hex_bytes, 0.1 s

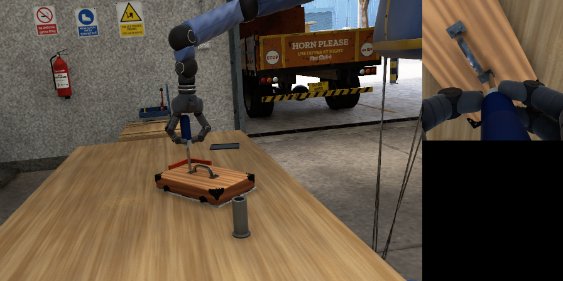R -104 296 1263, -7 100 0, -98 -7 -21, 16, tips 0 -20 157, 15 15 159, -15 22 159. Base. Camera 1222, -2 23 97, 100 8 0

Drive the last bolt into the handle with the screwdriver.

80C8057FC800800800FE1800800800800800800800800800800800800
